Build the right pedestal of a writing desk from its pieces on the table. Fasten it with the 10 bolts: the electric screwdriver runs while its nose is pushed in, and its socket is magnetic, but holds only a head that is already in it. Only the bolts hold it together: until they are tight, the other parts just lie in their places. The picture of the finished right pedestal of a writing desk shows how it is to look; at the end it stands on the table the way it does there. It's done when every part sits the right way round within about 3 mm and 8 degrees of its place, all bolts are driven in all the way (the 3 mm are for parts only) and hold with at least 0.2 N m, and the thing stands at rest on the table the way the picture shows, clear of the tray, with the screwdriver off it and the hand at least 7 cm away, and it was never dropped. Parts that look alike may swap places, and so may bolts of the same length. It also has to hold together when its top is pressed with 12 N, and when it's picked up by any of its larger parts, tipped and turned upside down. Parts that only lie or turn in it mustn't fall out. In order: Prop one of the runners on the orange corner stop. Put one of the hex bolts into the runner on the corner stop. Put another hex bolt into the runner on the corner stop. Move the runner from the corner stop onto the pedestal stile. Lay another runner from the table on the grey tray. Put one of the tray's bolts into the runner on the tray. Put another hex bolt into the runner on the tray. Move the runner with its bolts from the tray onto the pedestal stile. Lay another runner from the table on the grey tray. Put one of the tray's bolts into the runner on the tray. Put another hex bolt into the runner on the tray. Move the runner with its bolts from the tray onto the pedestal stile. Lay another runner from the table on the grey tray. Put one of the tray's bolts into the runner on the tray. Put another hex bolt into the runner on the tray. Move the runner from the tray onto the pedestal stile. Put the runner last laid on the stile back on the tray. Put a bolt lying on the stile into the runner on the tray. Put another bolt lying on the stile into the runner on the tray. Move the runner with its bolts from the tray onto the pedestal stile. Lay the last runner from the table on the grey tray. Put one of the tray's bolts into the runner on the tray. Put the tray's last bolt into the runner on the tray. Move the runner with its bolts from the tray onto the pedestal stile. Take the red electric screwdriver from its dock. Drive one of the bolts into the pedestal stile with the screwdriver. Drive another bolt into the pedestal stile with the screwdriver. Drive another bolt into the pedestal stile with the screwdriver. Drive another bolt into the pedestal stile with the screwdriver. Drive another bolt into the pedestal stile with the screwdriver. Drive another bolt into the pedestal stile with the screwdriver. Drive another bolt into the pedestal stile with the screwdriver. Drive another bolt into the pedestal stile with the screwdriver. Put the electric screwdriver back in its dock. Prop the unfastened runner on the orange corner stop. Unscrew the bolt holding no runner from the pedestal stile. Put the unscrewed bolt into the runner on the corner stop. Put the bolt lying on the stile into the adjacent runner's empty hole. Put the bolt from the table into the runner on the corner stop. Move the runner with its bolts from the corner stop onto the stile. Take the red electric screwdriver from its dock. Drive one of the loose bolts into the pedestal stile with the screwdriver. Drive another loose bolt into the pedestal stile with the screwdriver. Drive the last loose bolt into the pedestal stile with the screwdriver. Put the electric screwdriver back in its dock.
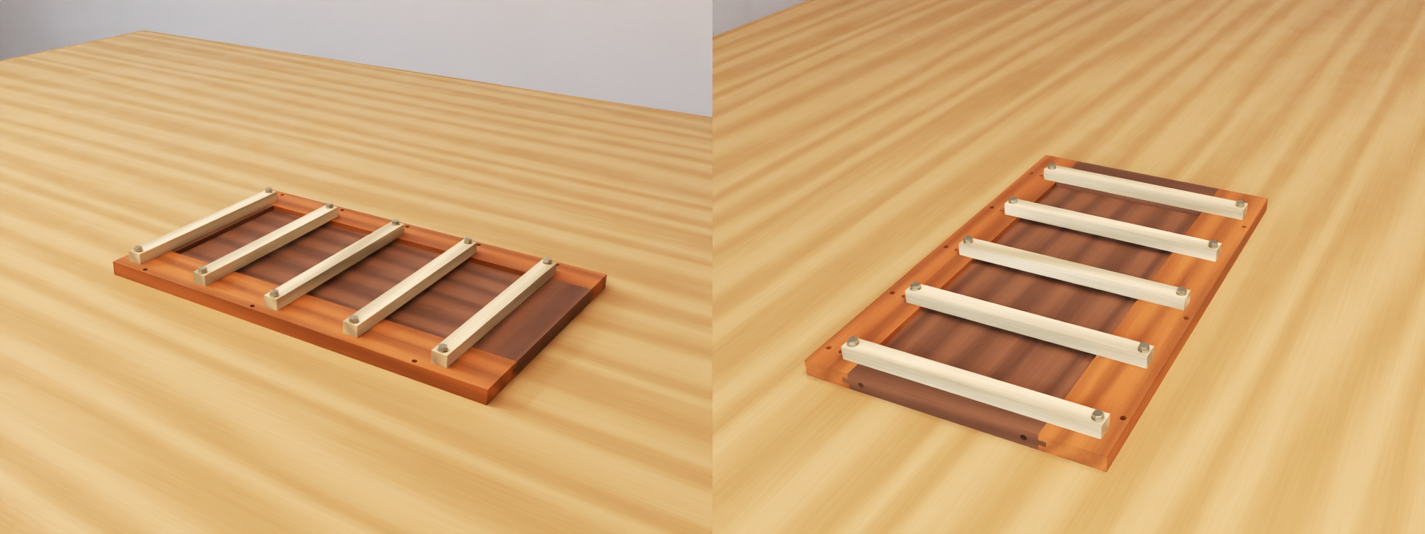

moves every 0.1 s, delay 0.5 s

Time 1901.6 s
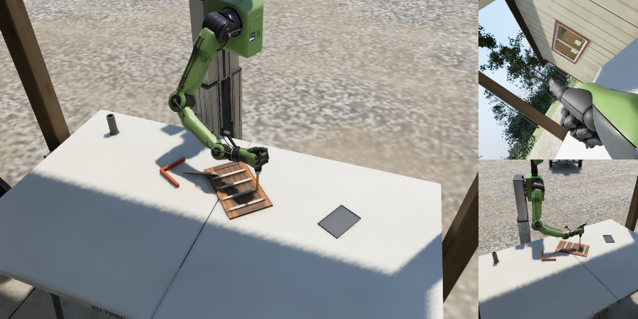C540 R536745554597488520519493402000t565595580i523534563m505531558r489529557e441728619

hold
hold
R498504499
R498502502499500498500
